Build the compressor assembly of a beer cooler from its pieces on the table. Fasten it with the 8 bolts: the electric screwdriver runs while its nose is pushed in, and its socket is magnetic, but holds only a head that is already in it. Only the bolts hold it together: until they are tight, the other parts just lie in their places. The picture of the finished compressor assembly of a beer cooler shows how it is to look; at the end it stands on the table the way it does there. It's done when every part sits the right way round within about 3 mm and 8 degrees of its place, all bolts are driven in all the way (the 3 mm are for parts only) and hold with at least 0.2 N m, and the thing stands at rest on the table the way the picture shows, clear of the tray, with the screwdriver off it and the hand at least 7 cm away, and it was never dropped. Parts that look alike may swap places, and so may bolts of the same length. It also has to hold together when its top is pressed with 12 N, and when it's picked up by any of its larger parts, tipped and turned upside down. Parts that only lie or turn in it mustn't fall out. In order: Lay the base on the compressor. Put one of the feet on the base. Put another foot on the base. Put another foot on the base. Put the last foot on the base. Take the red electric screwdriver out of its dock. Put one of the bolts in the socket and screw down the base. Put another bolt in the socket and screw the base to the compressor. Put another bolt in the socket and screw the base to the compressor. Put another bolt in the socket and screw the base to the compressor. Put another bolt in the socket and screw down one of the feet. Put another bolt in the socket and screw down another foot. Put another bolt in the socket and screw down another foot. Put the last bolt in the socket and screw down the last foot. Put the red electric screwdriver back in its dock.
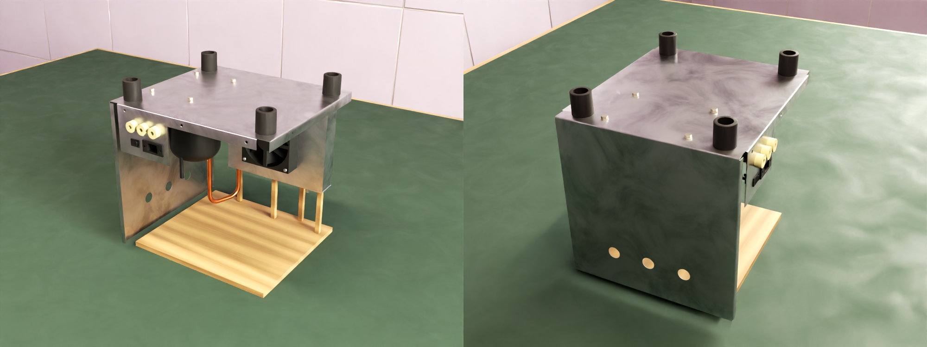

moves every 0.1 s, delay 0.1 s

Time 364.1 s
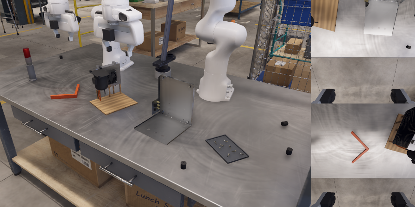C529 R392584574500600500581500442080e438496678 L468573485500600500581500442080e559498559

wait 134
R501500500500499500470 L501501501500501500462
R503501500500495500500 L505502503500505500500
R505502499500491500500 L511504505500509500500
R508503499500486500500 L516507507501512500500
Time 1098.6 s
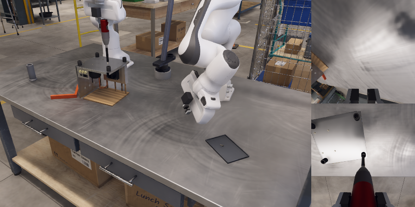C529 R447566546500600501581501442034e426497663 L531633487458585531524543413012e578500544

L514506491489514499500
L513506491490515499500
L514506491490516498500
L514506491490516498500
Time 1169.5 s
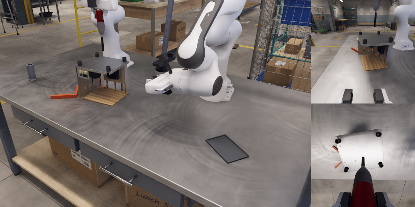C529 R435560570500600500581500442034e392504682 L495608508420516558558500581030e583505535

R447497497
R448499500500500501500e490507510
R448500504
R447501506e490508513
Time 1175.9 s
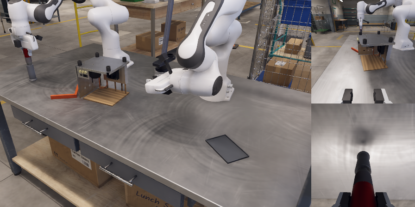C529 R317622629499600501581501442041e376540728 L495608508420516558558500581030e583505535

hold
hold
hold
hold
R500498500
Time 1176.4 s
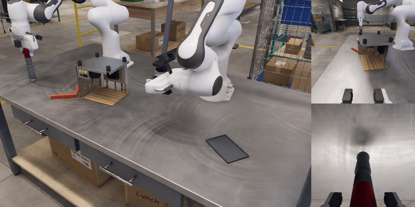C529 R317622629500600500581500442060e376540728 L495608508420516558558500581030e583505535

R500489500
R499477500
R499467500e508491501
R499462500
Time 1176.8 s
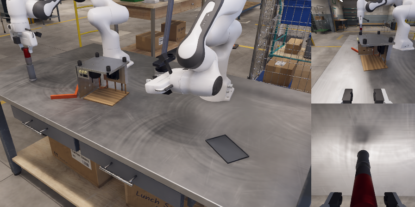C529 R317615629500600500582500442060e378539728 L495608508420516558558500581030e583505535

R500460500
R500462500e507491500
R500469500
R500479500
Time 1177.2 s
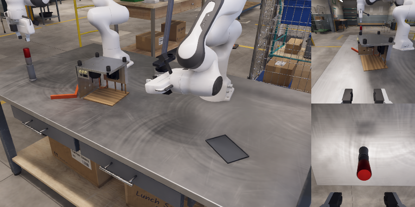C529 R317598629499600500581501442060e382534729 L495608508420516558558500581030e583505535

R500489500
hold
hold
hold
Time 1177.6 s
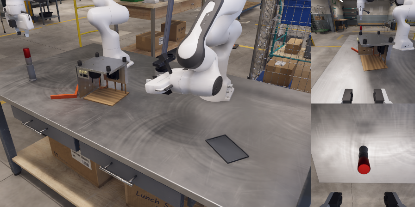C529 R317594629500600500581500442060e383533728 L495608508420516558558500581030e583505535

hold
hold
hold
hold
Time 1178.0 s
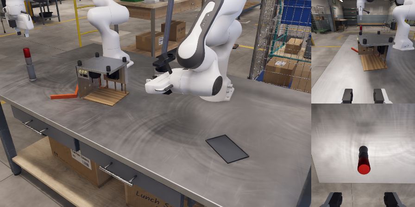C529 R317594629500600501581500442060e383533728 L495608508420516558558500581030e583505535

hold
hold
hold
hold
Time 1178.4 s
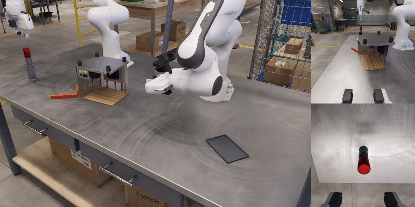C529 R317594629500600501581500442060e382533728 L495608508420516558558500581030e583505535

done
